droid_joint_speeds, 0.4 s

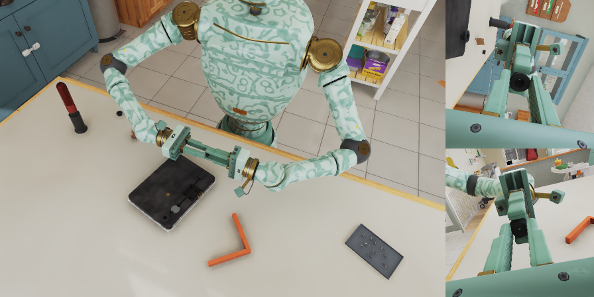R joints 72 46 -86 103 -15 38 -124, 470 -11 910, 0 100 0, 100 0 0, 19. L joints 53 42 -60 103 -48 44 -10, 471 10 910, 0 -100 0, 0 0 100, 24. Torso joints 230. Base. Camera 1014 247 1671, -59 -21 -78, -39 92 4

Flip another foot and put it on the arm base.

[0.00, 0.00, 0.00, 0.00, 0.00, 0.00, 0.00, 0.63, 0.00, 0.00, 0.00, 0.00, 0.00, 0.00, 0.00, 0.80, 0.000, 0.000, 0.000, 0.000]
